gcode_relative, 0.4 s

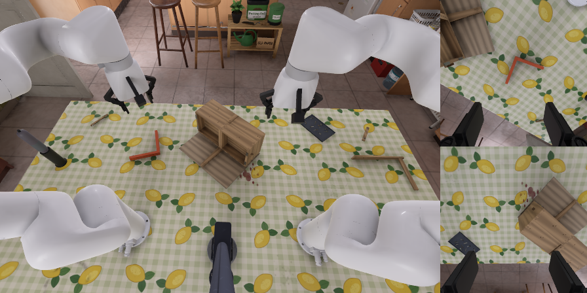R 347 -176 333, 0 0 -100, 1 100 0, 89. L 403 302 304, 0 0 -100, -60 80 0, 78. Camera -90 3 796, 55 2 -83, 4 -100 0

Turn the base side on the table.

T1 G91 G1 X0.5 Y62.5 Z-26.5 A0.0 B0.0 C-7.9 S49.0
T2 G91 G1 X31.4 Y71.8 Z-37.2 A0.2 B0.1 C20.1 S30.0
